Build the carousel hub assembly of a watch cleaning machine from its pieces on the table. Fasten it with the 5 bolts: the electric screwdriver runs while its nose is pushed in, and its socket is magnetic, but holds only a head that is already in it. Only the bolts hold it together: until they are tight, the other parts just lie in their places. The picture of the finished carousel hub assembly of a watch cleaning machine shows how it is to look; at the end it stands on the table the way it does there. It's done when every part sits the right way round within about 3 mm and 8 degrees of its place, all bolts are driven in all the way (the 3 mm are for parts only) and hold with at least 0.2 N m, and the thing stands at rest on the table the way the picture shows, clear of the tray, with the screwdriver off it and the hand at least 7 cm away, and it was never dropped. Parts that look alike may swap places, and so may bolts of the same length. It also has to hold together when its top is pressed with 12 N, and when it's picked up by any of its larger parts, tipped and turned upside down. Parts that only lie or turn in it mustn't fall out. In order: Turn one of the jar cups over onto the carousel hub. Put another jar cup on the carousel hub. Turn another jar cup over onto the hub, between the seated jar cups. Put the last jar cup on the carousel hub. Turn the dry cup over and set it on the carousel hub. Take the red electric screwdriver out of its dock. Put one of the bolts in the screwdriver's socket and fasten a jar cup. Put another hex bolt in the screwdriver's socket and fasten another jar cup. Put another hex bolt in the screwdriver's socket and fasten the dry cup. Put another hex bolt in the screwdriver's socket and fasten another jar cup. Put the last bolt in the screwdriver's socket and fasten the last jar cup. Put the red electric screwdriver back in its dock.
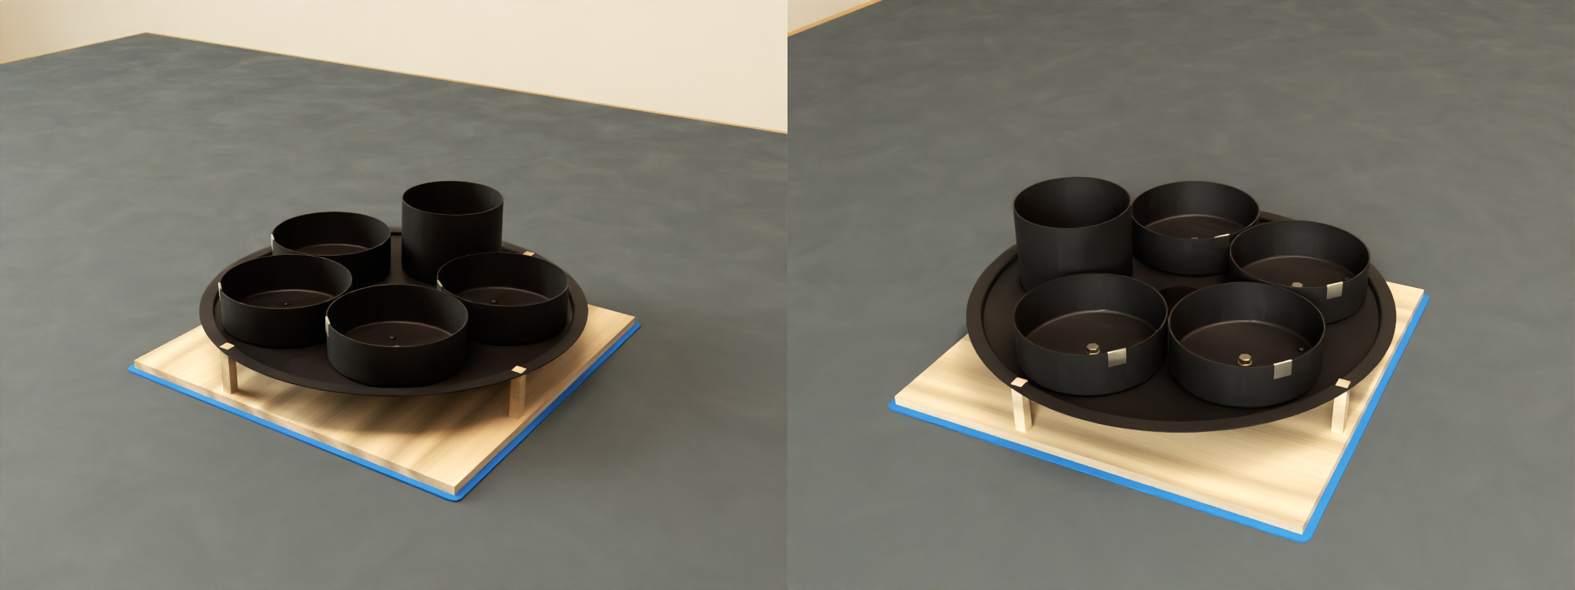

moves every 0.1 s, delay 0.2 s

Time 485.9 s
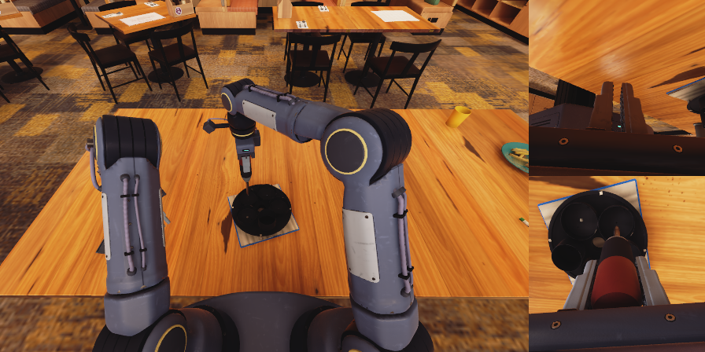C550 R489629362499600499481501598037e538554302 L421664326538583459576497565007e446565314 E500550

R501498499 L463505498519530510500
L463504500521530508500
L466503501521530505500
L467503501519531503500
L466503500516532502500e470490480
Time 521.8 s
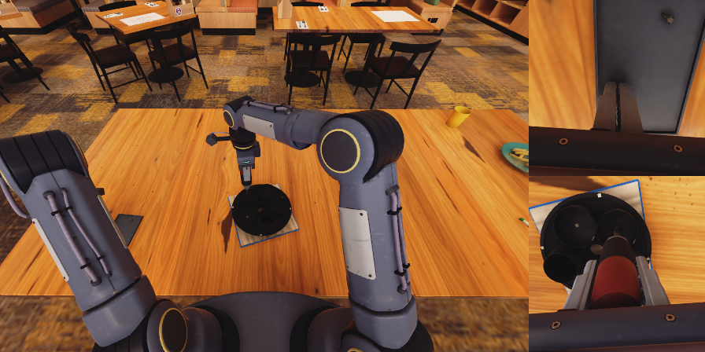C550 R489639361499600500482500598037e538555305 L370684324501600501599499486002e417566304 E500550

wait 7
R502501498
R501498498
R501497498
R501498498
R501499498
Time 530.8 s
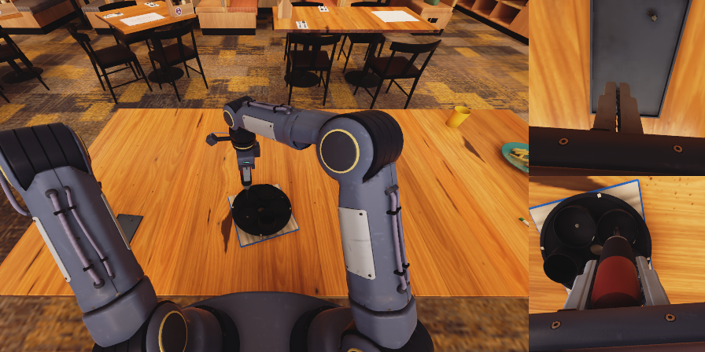C550 R489640362499600500481500598037e538556305 L376674324502600492600498500002e426561305 E500550

L544492500481474496500
L547492500481472495500
L549491500481471493500
R502501498 L550491500482471490500e509516514
R502499498 L549491500483472488500
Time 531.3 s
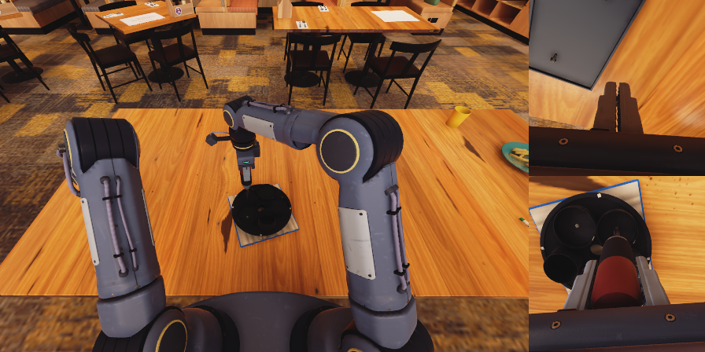C550 R489639361499600500482500598037e538556305 L396670325517593467591498542002e439567315 E500550

R502494498 L550491501485472486500
R502488499 L550491503487471485500e495510505
R502478499 L550490505488471483500
R501468499 L551488507489471482500
R498462497 L549488509492471481500
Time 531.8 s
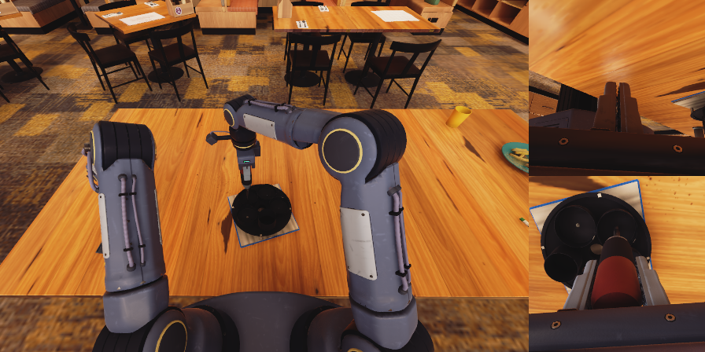C551 R489636361499600499481501598037e539554303 L422665326557573462557498582002e440572318 E500550

R496458495 L549488510494470480500e492499498
R492461491 L547488510496471480500
R488465486 L547489510497473481500
R483471481 L542490510499476483500
R477478476 L536492509500480487500
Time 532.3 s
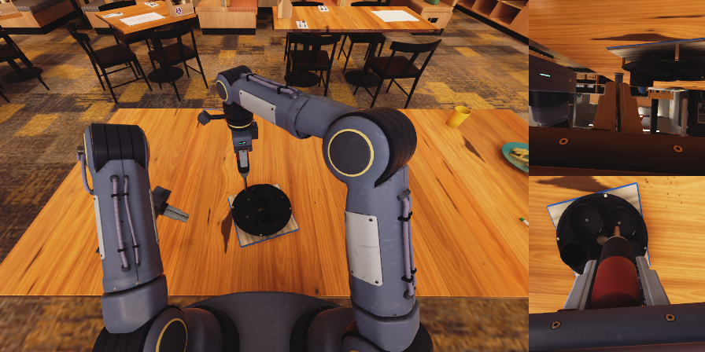C550 R486618359499600499481501598037e538551299 L447659332590543492509499600002e436571317 E500550

R471483471 L529494507500485490500e501499500
R469487469 L522496504501490494500
R471490470 L514498501501495497500
R475493474 L508499500500498499500
R480495479 L504499500
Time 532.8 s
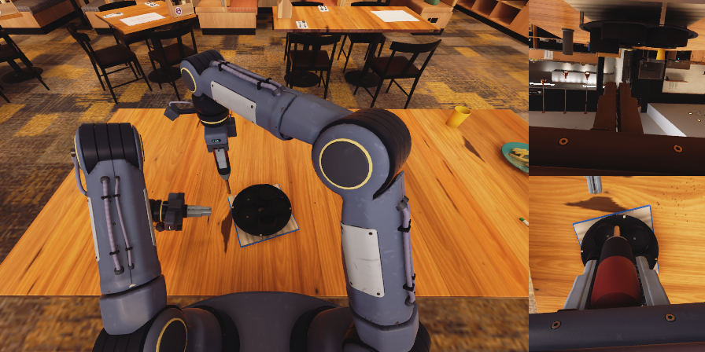C550 R473608345500600499481501598037e531549293 L463656336595525518481500598002e436570316 E500550

R485497484
R492499490
R497500495
hold
hold
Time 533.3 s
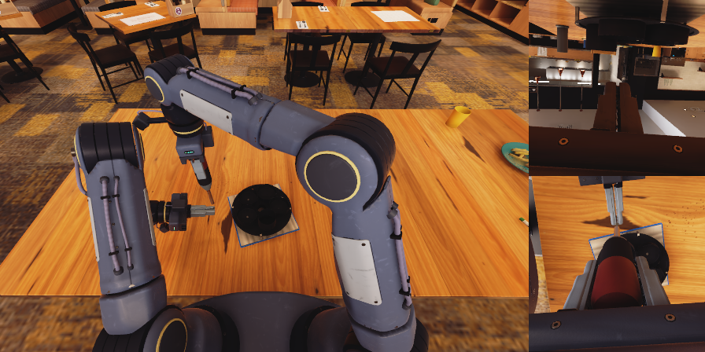C550 R464607337499600499481501598037e528549291 L464656337595524519480500598002e436570316 E500550

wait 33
R501501499
R501505500
R502509500
R503510501
R503508500
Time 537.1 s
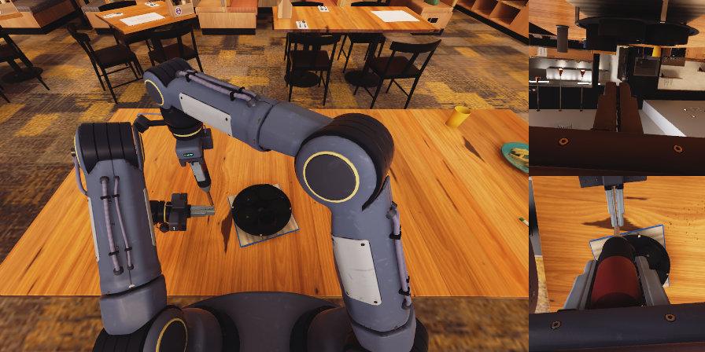C550 R464610337499600499481501598037e528549291 L464656337595524519480500598002e436570316 E500550

R502506499
R501504499
R502503499
R501503499
R501504499
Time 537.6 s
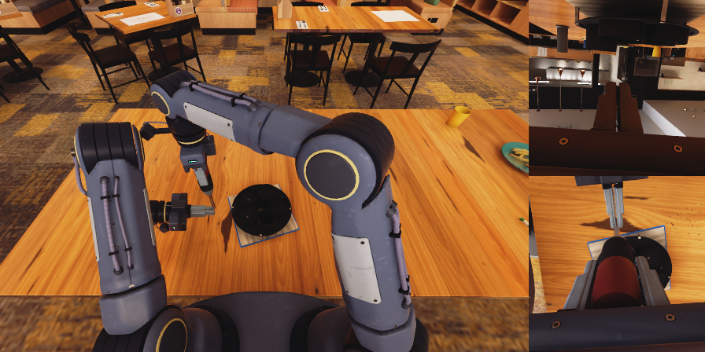C550 R464614337499600499481501598037e528549292 L464656337595525519480500598002e436570316 E500550

R501505498 L501497499
R501505498
hold
R502503499
hold
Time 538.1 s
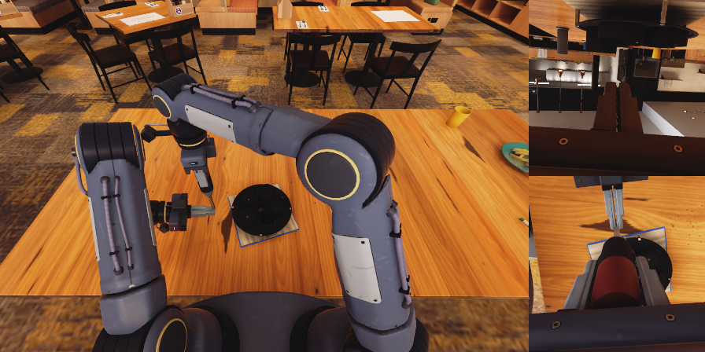C550 R464615337499600499481500598037e528549292 L464657337595525519480500598001e437570316 E500550

hold
hold
hold
R502501499
R502499499
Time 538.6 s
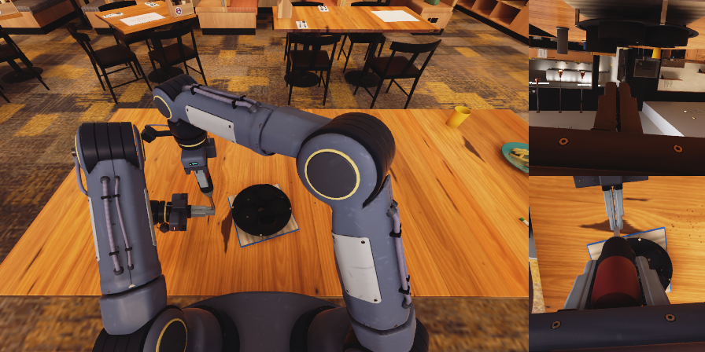C550 R464616337499600499481501598037e528549292 L464657337595525519480500598001e437570316 E500550

R502499498
R502499498
hold
hold
hold
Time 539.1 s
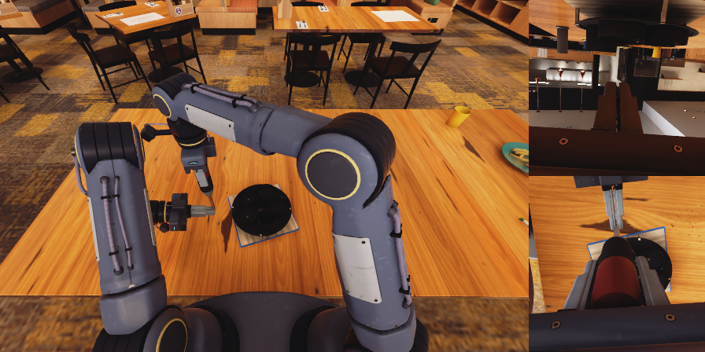C550 R464615337499600499481500598037e529549292 L464656337595525519480500598001e436570316 E500550

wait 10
L501498499501500499509
hold
hold
hold
L500498499500500500500
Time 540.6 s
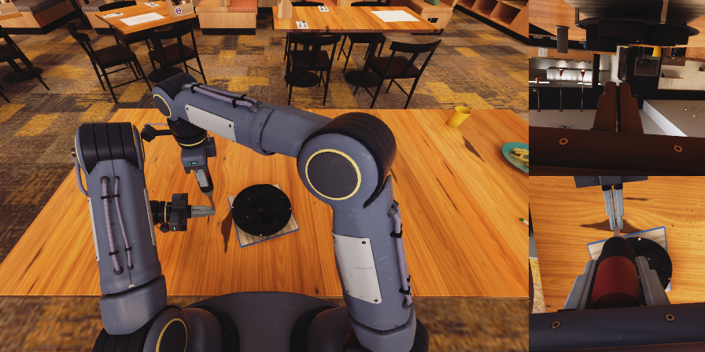C550 R464615337499600499481500598037e529549292 L464656337595524519480500598002e436570316 E500550

L500498499500500500509
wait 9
R502499499
R502496498
R502493498
R502490498
R501486499
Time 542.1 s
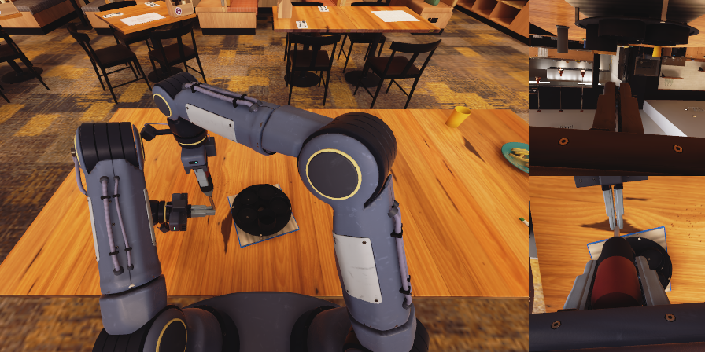C550 R465614337499600499481501598037e529549291 L464656337595524519480500598003e436570316 E500550

R501482499 L501500499
R501481499
R501487498
hold
R501498499
